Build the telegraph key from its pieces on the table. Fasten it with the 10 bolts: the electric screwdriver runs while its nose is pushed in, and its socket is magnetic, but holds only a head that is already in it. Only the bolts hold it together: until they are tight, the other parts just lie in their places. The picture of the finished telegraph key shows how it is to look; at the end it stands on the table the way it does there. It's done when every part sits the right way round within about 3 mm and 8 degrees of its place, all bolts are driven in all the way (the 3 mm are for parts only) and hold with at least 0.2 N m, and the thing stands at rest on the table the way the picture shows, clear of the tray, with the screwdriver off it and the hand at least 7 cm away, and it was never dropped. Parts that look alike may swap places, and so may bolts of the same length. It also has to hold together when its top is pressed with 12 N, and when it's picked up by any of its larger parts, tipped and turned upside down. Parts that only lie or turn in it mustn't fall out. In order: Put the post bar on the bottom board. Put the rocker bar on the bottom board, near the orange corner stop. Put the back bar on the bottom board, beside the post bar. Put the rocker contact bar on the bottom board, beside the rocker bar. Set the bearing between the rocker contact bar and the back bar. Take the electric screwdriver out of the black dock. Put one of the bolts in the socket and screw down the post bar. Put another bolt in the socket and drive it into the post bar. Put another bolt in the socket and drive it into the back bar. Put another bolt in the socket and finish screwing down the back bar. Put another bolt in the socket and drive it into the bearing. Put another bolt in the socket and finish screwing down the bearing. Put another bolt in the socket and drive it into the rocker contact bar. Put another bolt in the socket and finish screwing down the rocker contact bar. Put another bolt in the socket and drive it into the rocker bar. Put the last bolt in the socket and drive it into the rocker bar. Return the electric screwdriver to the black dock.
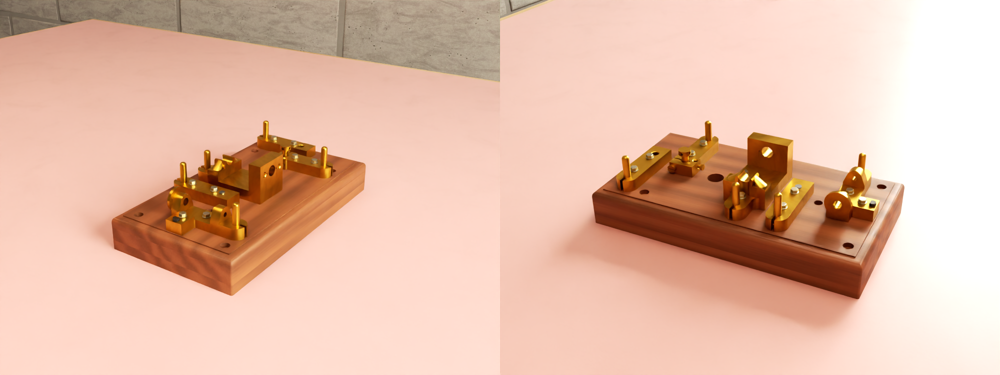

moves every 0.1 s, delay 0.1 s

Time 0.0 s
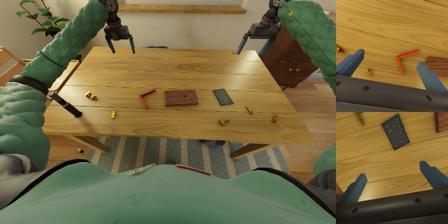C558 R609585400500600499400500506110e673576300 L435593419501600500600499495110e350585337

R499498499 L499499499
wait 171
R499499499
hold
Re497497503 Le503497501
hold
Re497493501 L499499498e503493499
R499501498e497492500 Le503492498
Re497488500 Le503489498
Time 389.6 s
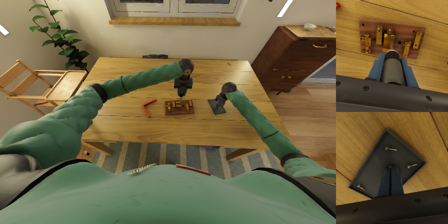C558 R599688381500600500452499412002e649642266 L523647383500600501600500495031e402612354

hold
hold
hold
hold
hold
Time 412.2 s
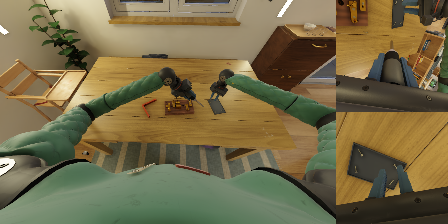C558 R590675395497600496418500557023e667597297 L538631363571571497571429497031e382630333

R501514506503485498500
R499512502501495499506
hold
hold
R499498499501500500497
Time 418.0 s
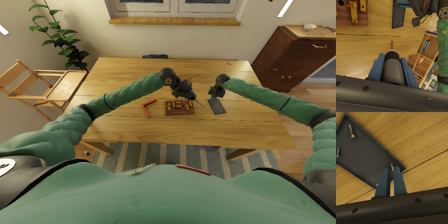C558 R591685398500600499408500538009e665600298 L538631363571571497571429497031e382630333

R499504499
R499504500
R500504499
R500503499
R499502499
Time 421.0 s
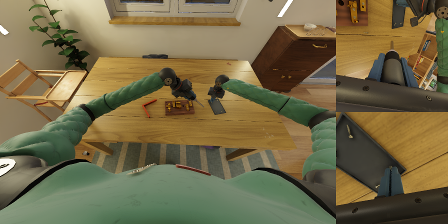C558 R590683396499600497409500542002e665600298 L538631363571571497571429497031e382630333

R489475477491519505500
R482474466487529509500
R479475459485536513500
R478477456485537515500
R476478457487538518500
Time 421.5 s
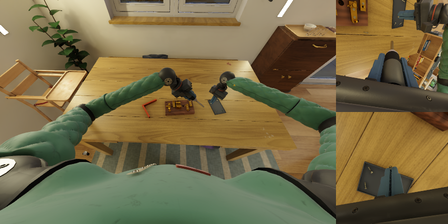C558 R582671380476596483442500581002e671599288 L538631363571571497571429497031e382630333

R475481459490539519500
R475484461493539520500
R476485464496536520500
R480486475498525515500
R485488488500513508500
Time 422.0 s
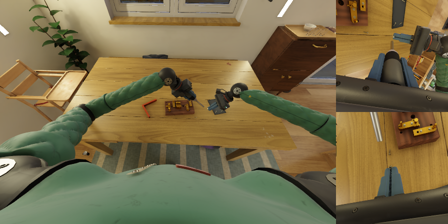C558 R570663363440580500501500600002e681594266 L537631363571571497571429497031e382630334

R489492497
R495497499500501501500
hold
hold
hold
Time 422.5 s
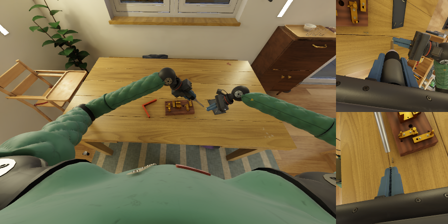C558 R567662362438578503505500600002e681594264 L537631363571571497571429497031e382630333

hold
hold
hold
hold
hold
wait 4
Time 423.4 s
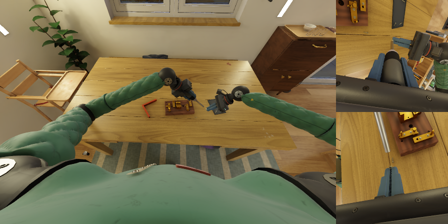C558 R567662362438578503505500600002e681594264 L537631363571571497571429497031e382630334

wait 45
L501499498
L503500498
L505502497
L506503497
L506504497
L506505498
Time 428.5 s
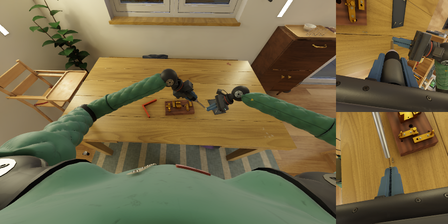C558 R567662362438578503505500600002e681594264 L540633362571571497571429497031e385632334

L504504498
R499497499 L502502499
L502501499
L502501499
L502502499
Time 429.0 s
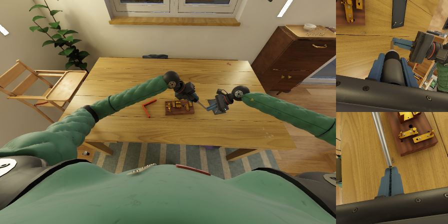C558 R568661362438578503505500600002e681594264 L543636362571571497571429497031e387633333

L503503499
R498498499 L503503499
L503502498
hold
hold
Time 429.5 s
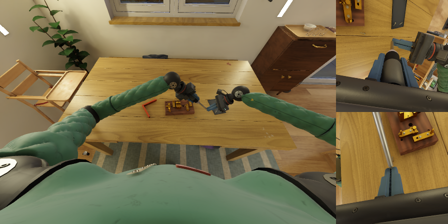C558 R568662362439579503505500600001e681594264 L544637362571570497570429497031e387634333

L500501499
L499499499
L498499499
L498498498
L498499498
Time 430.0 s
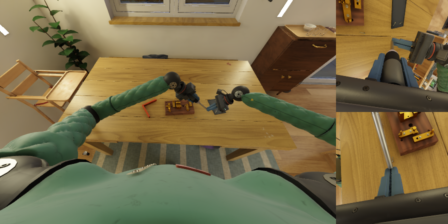C558 R568662362438579503505500600002e681594264 L543636362571570497570429497031e387633333

hold
hold
L499499499
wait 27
R499498499500500500514
R499498499500500500511
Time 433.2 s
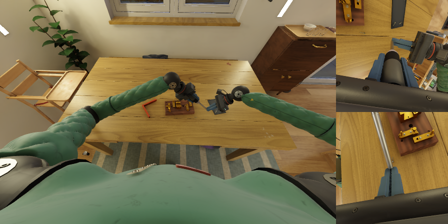C558 R567662362438579503505500600002e681594264 L543636362571570497570429497031e387634333

L498498499
hold
hold
hold
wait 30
R502494499 L495494500
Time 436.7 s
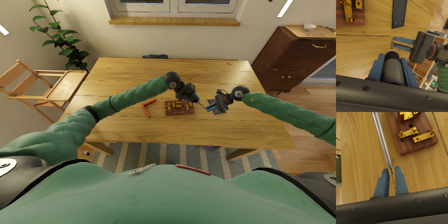C558 R568661362438578503505500600013e681594264 L543636362571571497571429497031e387633333

R507489499500501500505 L489490502500500501500
R513488502500509497500 L481489510501500511500
R517491505499519494504 L474491520501500523500
R518499508498527491500 L472495528501500532500
R515507509497531490500 L473497533501500536500
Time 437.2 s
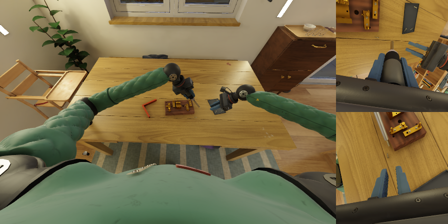C558 R575658364447583516530501595017e685588260 L533634370547588498588453496030e389619346

R513511509495535489500e494516501 L475497532501500535500
R514512508493538489500 L478501528502500530500
R515512507491540489504 L483506519502500522500
R515511507490542490500 L491509509501500512490
R515512506488542492506 L496508502500500504490
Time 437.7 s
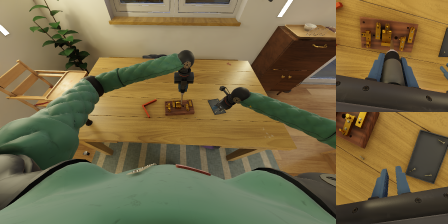C558 R584666368481594528585501552021e680597262 L523637383502600500600498495031e400603359

R516513505487542494500 L498505499500500501490
R515513504486542496500 L499500499500500500490
R514514503485542498500
R512515503486540500503
R510517503488534502500
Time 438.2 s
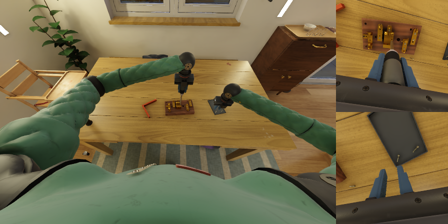C558 R593674370501600508597501478026e673609270 L523639383501600500600499495031e401604358

R507519501491526502500
R503516500495514501500
R500512499499505500500
hold
hold
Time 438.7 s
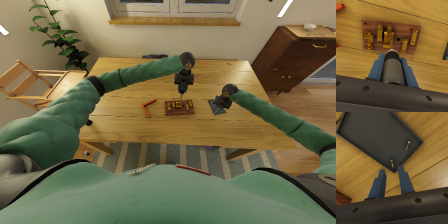C558 R595682370500600500589500454026e669614270 L523639383501600500600499495031e401604358

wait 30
L499498499
L499499499
L499501500
L498503500
L498503500e502500501
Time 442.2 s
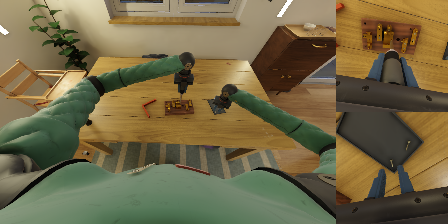C558 R595682370500600500589500454026e670614270 L523640383501600500600499495031e400604358

L499503499
L499504499
L499505498
L499505499
L499505499
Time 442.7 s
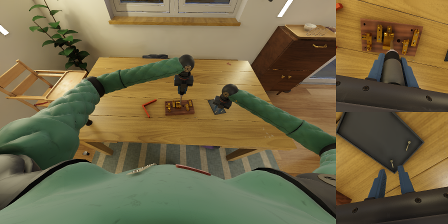C558 R595681370500600500589500454026e670614270 L523643383501600500600499495031e400605358

R499499499 L499505499
hold
hold
hold
hold
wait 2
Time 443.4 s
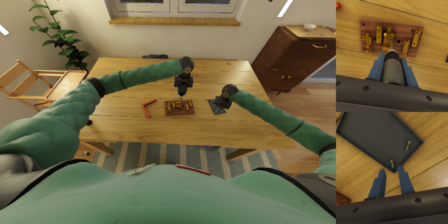C558 R595682371500600500589500454026e669614271 L523645383501600500600499495031e400605358

L498500499
L497500499
hold
L498499499
L498499498
L499499498
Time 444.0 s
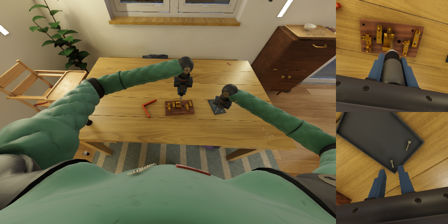C558 R595682371500600500589500454026e670614270 L523645383501600500600499495031e399606357

L500499498
hold
L500499499
L500499500
L499499501
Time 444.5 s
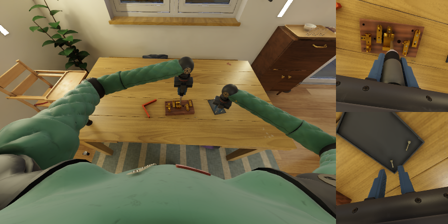C558 R595682370500600500589500454026e670614270 L523645383501600500600499495031e400605358

L498498501
L498498500
L499499498
hold
L499499498
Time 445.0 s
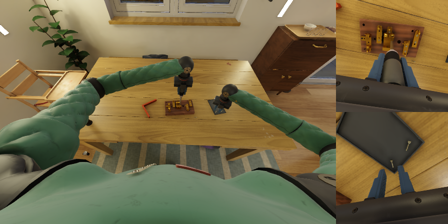C558 R595682370500600500589500454026e670614270 L523645383501600500600499495031e400606357

hold
hold
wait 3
L499501499
L499502499
hold
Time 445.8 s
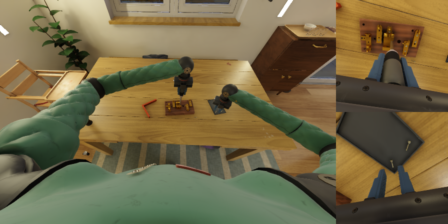C558 R595682371500600500589500454026e670614270 L523645383501600500600499495031e400606357

L499502498
hold
hold
L499502499
hold
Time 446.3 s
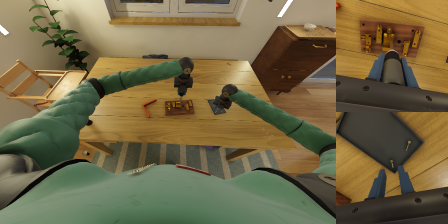C558 R595682371500600500589500454026e670614271 L523646383501600500600499495031e400606357

hold
L499502498
hold
L499503499
hold
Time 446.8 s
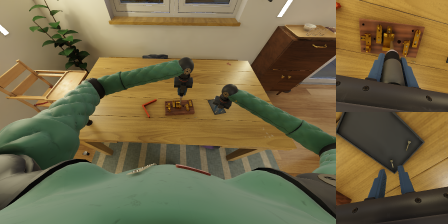C558 R595682371500600500589500454026e670614271 L523646383501600500600499495031e400606357

hold
hold
hold
hold
hold
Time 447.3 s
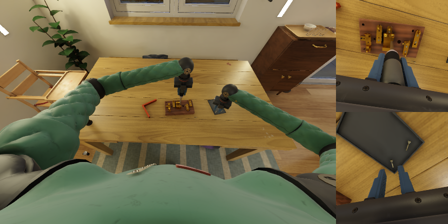C558 R595682371500600500589500454026e669614271 L523646383501600500600499495031e400606357

Le512534485
hold
L499503498
hold
hold
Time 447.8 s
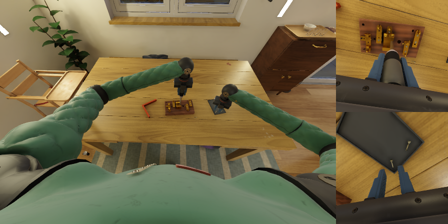C558 R595682371500600500589500454026e669614271 L523646383501600500600499495031e402614353

hold
hold
L499502498
hold
hold
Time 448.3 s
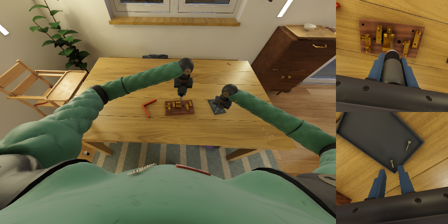C558 R595682371500600500589500454026e669614271 L523646383501600501600499495031e402614353

hold
L499502499
hold
hold
hold
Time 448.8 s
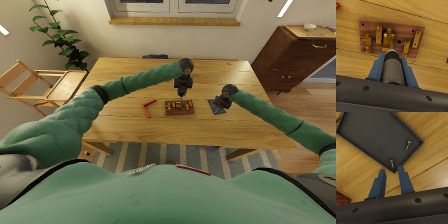C558 R595682371500600500589500454026e669614271 L523646383501600500600499495031e402615353

L499502499
hold
hold
hold
hold
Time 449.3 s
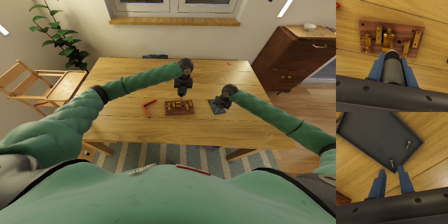C558 R595682371500600500589500454026e669614271 L523647383501600500600499495031e402615353

L499502499
hold
hold
hold
L499502498
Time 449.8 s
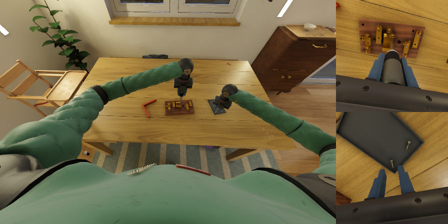C558 R595682371500600500589500454026e669614271 L523647383501600500600499495031e402615353

R500499500500500500486
R501500501
R501501503500501500500
R501501504 L499502499
R501501504500501500500
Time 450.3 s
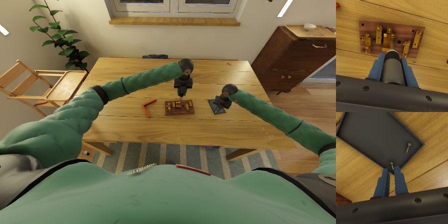C558 R596683372500600500588500453012e669614271 L523647383501600500600499495031e402615353

R502502503
R502502503500501500500
R502502503 L499502499
R502501503500501499500
R501502502
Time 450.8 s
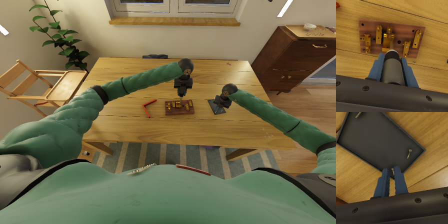C558 R597684374500600499588500452012e668615272 L523647383501600500600499495031e402615353

R499503500
R499504499
R499504499
R499504499 L499502498
R499504500
